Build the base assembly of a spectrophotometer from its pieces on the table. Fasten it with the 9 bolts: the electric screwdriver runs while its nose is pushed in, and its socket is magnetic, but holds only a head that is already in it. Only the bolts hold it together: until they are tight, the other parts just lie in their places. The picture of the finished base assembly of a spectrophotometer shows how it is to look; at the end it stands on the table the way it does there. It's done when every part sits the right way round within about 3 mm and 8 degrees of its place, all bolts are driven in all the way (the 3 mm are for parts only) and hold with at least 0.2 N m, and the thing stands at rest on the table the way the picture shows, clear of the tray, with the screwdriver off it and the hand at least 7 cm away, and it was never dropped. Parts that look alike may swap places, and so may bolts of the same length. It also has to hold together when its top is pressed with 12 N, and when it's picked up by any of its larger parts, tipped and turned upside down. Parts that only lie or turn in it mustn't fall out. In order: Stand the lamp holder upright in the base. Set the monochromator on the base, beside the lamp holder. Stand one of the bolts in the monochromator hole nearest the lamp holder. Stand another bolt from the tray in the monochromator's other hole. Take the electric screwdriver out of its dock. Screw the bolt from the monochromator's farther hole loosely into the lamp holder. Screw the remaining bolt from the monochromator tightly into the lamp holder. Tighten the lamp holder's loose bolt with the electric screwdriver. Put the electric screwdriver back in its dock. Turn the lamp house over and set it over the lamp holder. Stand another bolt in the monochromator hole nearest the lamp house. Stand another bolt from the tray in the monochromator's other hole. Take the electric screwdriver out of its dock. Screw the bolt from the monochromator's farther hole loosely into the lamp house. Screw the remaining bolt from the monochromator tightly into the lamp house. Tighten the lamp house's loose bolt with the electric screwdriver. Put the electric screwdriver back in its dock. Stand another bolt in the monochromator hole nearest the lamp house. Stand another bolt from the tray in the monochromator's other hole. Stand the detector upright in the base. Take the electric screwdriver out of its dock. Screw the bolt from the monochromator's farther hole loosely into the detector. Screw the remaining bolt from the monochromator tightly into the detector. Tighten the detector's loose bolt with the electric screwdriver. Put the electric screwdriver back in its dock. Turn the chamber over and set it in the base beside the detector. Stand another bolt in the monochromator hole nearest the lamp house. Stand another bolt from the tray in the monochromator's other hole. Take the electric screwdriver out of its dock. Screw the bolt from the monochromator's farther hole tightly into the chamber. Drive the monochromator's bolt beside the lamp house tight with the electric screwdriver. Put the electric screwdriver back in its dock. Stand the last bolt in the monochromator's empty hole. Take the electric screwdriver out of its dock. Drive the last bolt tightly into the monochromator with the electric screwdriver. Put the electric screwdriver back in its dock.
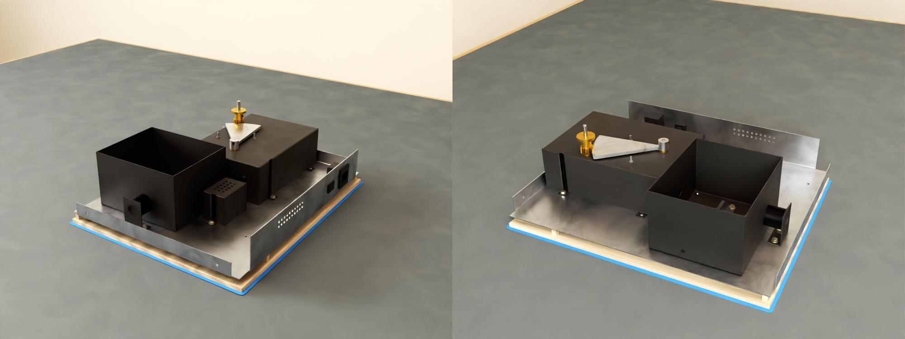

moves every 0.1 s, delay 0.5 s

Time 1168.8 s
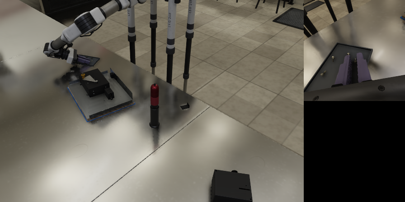C540 R403715596587546518521500402012e419636555

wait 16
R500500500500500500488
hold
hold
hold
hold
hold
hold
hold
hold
